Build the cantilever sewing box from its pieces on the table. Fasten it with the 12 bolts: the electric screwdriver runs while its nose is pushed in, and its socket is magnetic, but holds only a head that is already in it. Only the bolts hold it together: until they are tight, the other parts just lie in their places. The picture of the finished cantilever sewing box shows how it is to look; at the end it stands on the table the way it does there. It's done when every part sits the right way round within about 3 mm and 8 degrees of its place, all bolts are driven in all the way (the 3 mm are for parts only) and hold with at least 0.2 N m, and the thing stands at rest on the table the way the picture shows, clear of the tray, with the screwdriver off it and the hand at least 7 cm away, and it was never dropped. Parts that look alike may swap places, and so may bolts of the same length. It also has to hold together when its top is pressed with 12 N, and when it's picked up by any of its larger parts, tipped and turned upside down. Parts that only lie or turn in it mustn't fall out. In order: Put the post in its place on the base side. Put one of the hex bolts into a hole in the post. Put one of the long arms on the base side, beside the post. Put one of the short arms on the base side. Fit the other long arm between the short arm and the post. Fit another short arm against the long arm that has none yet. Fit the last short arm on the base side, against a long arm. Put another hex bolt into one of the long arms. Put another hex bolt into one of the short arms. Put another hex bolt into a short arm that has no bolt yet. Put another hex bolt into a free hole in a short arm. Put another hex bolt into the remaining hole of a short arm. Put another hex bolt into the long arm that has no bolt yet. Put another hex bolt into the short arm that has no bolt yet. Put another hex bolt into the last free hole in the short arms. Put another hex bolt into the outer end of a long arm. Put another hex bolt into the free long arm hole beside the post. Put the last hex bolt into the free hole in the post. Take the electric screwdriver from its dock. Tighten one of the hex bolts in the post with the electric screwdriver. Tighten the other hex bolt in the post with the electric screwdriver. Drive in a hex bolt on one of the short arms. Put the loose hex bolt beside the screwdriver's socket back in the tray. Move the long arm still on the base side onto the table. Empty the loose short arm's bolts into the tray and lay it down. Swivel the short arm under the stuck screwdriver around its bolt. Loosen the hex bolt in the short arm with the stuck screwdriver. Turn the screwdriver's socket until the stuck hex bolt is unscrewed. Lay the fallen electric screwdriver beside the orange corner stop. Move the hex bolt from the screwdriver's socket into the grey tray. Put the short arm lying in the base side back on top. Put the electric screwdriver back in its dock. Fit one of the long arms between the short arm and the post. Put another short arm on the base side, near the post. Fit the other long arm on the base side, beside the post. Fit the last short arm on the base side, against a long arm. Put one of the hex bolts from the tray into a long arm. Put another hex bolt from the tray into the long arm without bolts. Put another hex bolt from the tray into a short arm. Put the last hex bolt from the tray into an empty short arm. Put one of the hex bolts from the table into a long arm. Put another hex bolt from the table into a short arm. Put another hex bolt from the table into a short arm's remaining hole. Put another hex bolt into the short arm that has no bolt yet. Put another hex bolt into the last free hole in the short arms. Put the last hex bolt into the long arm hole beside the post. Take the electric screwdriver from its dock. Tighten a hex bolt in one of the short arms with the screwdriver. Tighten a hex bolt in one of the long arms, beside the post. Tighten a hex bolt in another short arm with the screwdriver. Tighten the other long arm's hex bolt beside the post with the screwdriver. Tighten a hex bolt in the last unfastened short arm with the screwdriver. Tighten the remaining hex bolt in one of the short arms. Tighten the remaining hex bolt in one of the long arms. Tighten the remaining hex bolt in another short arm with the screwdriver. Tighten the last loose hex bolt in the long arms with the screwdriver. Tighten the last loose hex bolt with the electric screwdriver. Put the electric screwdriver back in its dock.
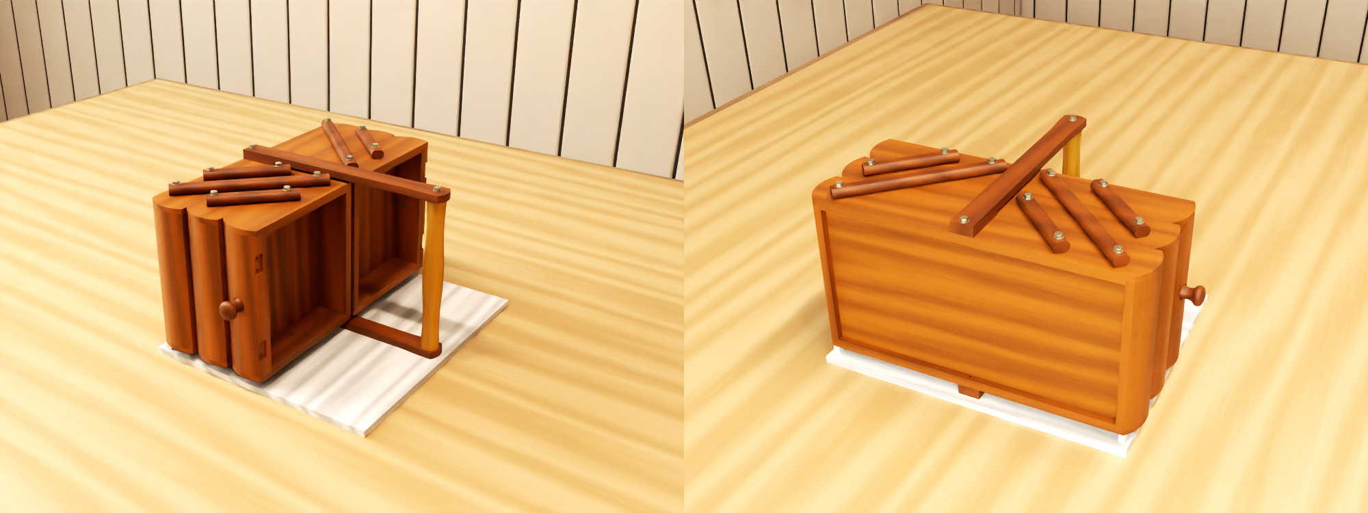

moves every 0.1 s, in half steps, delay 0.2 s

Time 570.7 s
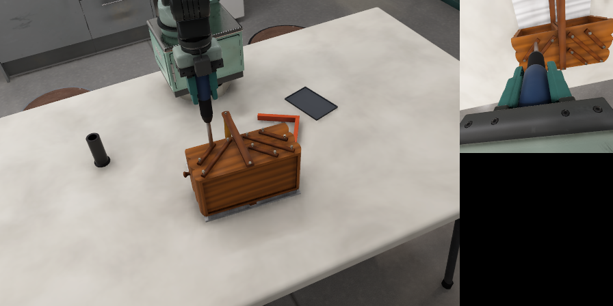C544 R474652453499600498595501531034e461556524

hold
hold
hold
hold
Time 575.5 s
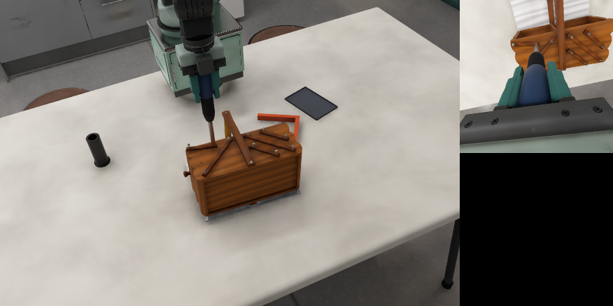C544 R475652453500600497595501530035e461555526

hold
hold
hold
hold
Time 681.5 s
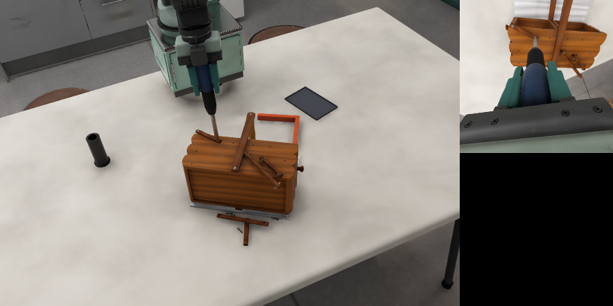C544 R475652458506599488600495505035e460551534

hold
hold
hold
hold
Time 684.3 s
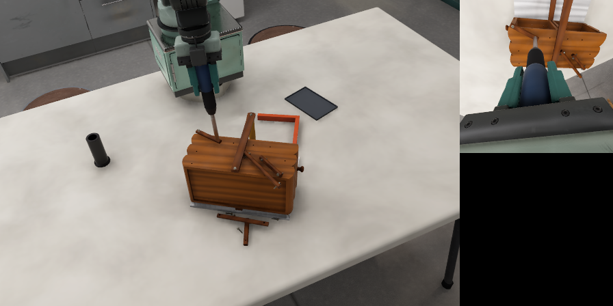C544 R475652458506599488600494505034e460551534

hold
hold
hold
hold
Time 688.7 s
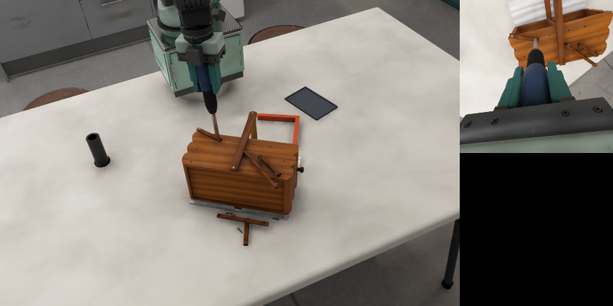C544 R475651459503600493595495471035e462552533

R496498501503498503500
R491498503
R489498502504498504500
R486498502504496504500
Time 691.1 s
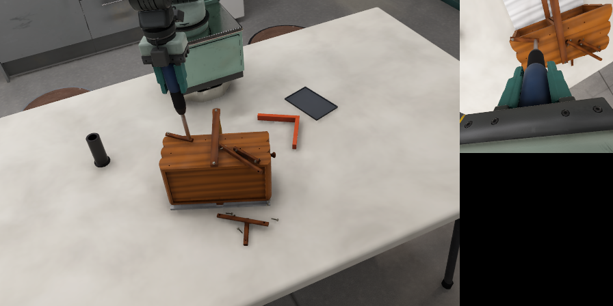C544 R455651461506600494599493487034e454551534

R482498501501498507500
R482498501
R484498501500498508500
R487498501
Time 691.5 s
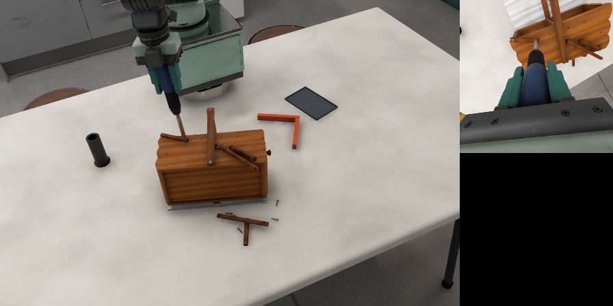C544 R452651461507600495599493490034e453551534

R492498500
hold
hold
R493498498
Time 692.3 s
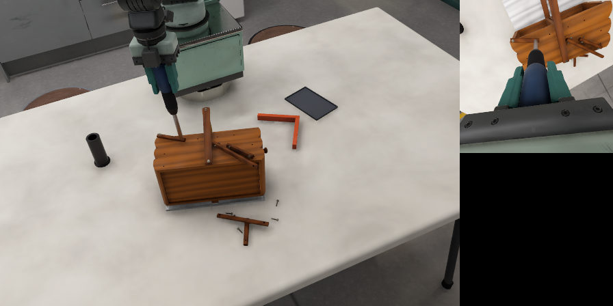C544 R451651461506600494599493491034e453551534

hold
hold
R494500500
R494498500
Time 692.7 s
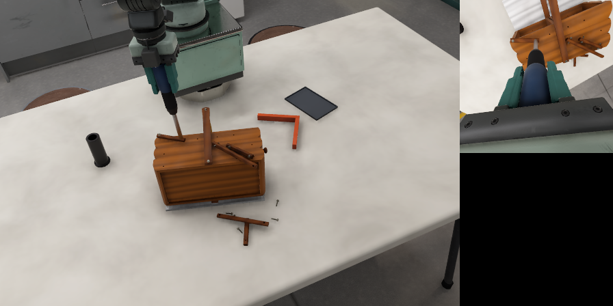C544 R451651461506600495599494491034e453551534

hold
hold
hold
hold
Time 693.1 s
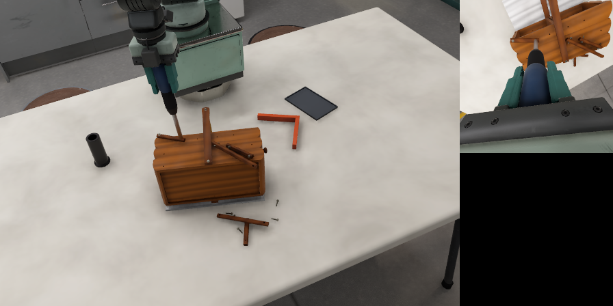C544 R451651461506600494599493491034e453551534

hold
hold
hold
hold
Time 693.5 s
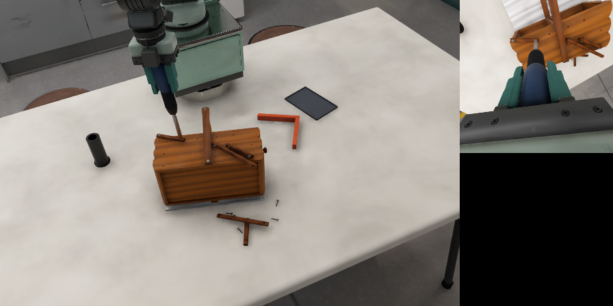C544 R451651461506600494599493491034e453550534

hold
hold
hold
hold
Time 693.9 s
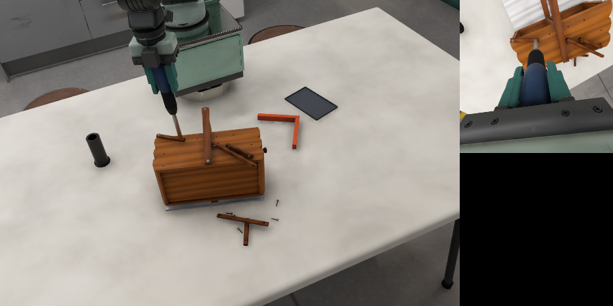C544 R451651461506600494599494491034e453550534

hold
hold
hold
hold
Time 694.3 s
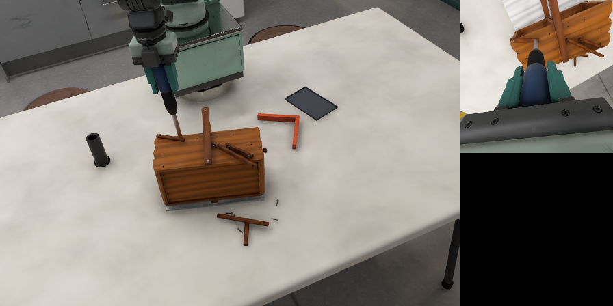C544 R451651461506600494599493491034e453550534

hold
hold
hold
hold
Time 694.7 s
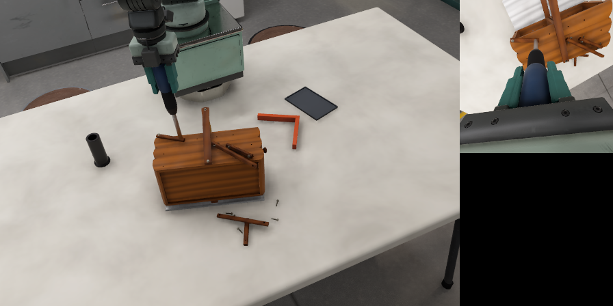C544 R451651461506600494599494491034e453550534

hold
hold
hold
hold
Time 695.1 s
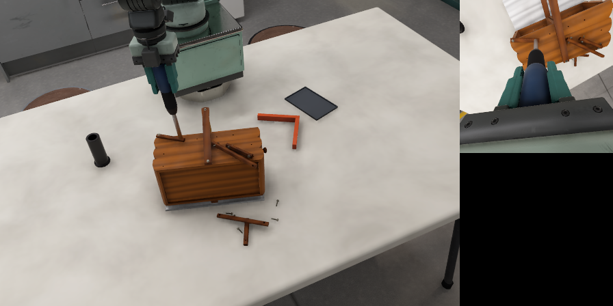C544 R451651461506600494599494491034e453550534

hold
hold
hold
hold
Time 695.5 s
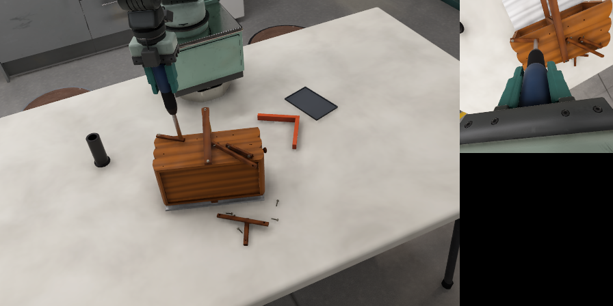C544 R450651461506600494599493491034e453550534

hold
hold
hold
hold
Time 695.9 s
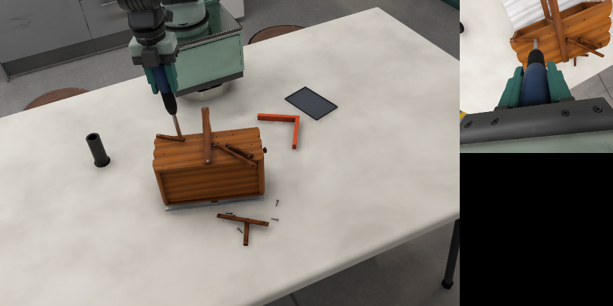C544 R451651461506600494599494491034e453550534

hold
hold
hold
hold
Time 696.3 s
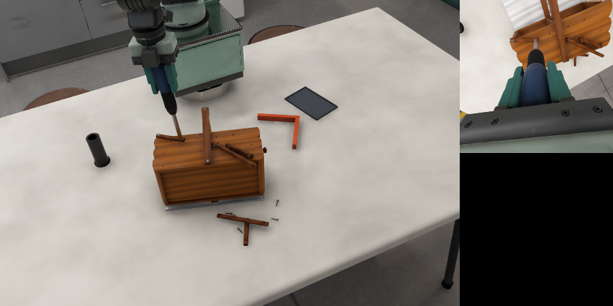C544 R451651461506600494599494491034e453550534

hold
hold
hold
hold
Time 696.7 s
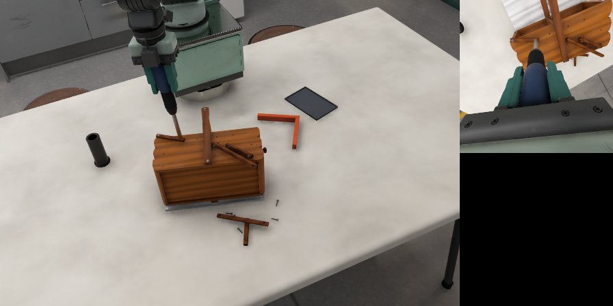C544 R450651461506600494599493491034e453550534

hold
hold
hold
hold
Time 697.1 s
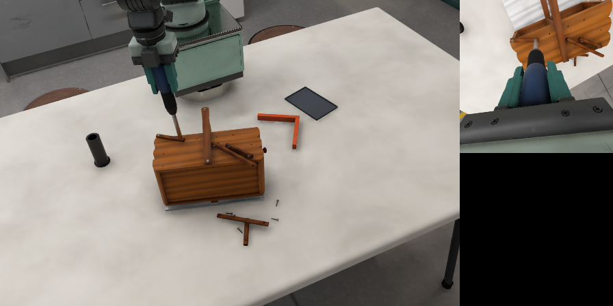C544 R451651461506600494599494491034e453550534

hold
hold
hold
hold
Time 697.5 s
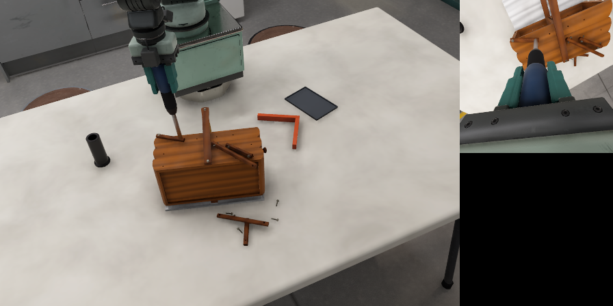C544 R450651461506600494599493491034e453550534

hold
hold
hold
hold
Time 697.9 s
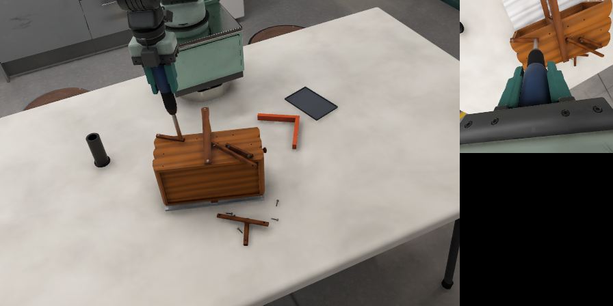C544 R450651461506600494599493491034e453550534

hold
hold
hold
hold
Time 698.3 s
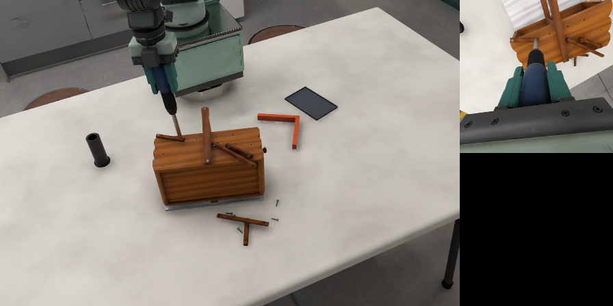C544 R450651461506600494599493491034e453550534

hold
hold
hold
hold
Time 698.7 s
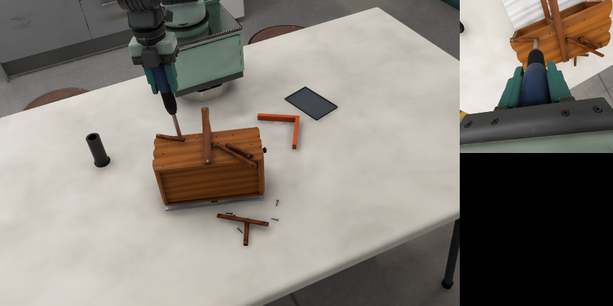C544 R450651461506600494599494491034e453550534

hold
hold
hold
hold
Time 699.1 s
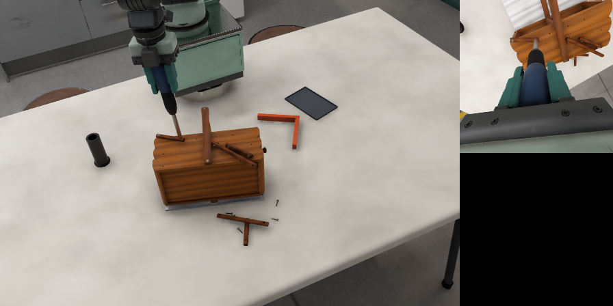C544 R450651461506600494599494491034e453550534

hold
hold
hold
hold
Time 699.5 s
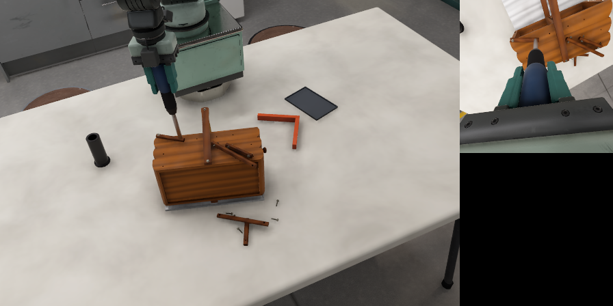C544 R450651461506600494599494491034e453550534

hold
hold
hold
hold
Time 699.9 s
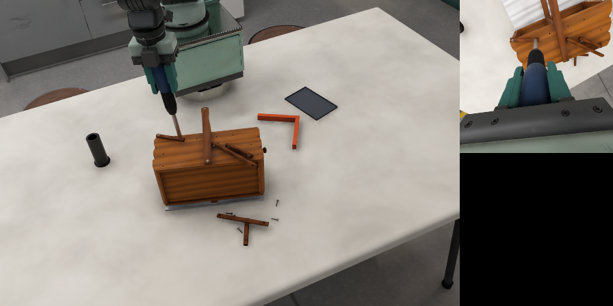C544 R450651461506600494599494491034e453550534

hold
hold
hold
hold
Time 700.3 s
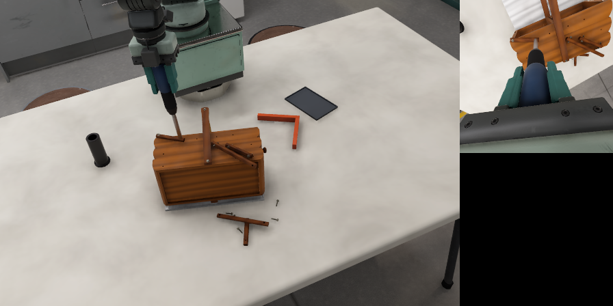C544 R450651461506600494599494491034e453550534

R499498499503500506500
R497498497504500504500
R499500496
R500500497504500504500
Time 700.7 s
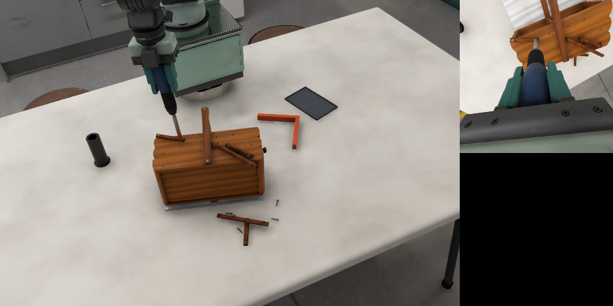C544 R450651460506600495599494491034e453551533

R500500497506500503500
R502500496
R502502496506498503500
R503502497
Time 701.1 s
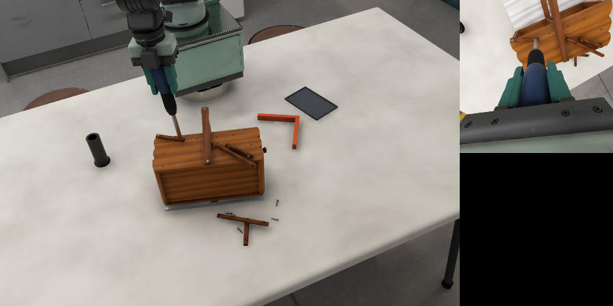C544 R450651460506600496599494490034e453551532

hold
hold
R501504501504500502500
hold
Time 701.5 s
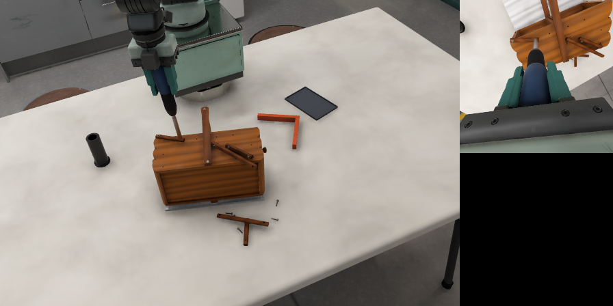C544 R451651459505600497599494491034e453552531

hold
hold
hold
hold
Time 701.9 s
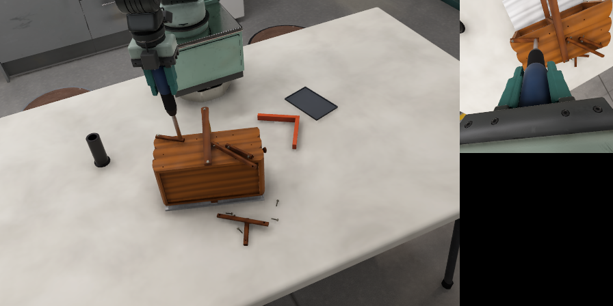C544 R451651459505600497599494491034e453552531

hold
hold
hold
hold
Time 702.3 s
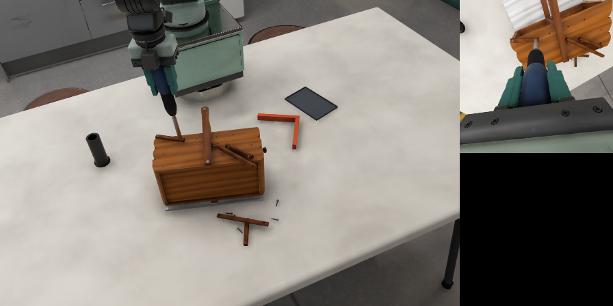C544 R451651459506600497599494491034e453552531

hold
hold
hold
hold
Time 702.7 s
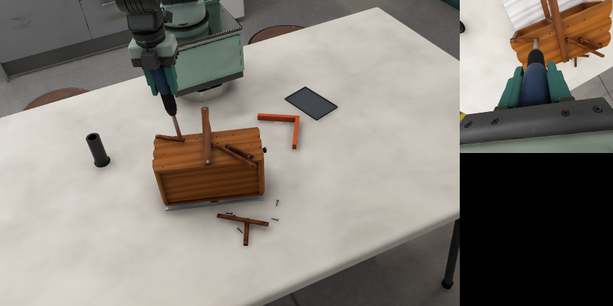C544 R451651459506600497599494491034e453552531

hold
hold
hold
hold
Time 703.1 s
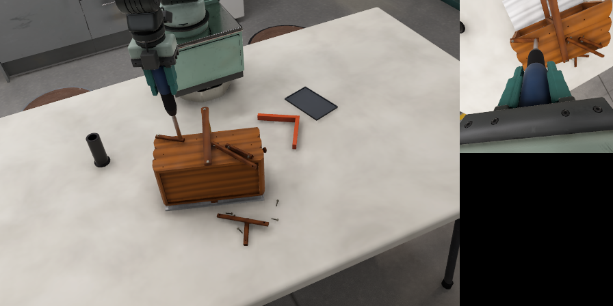C544 R451651459506600497599494491034e453552531

hold
hold
hold
hold
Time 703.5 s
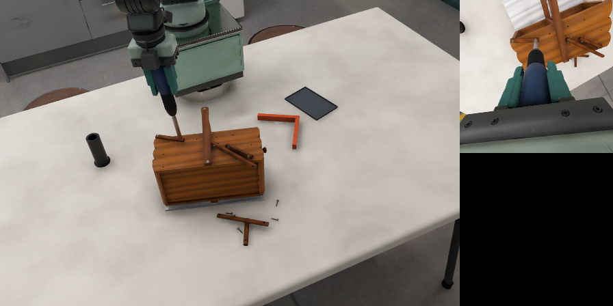C544 R451651459506600497599494491034e453552531

hold
hold
hold
hold
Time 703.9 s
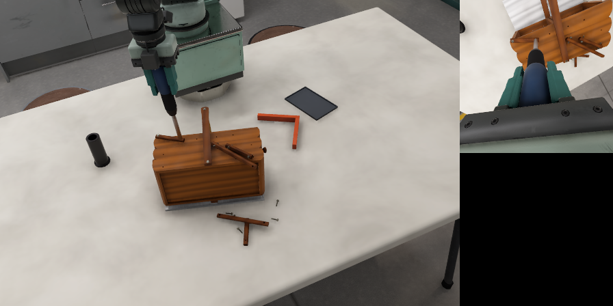C544 R451651459506600497599494491034e453552531

hold
hold
hold
hold
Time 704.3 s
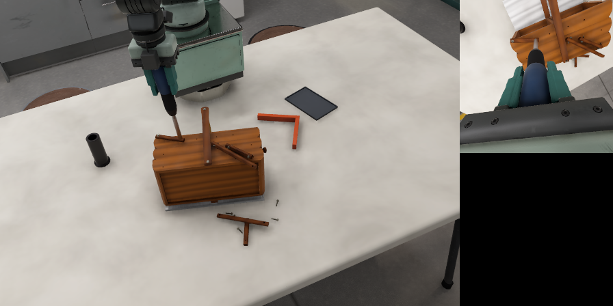C544 R451651459505600497599494491034e453552531

R503504500
R503502497506500503500
R506502497505500506500
R504504499505500506500
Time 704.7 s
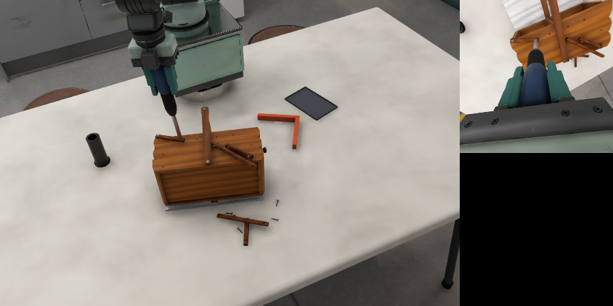C544 R451651459506600497599494491034e453552531

R504504499
R506504500505500506500
R507504502504500507500
hold
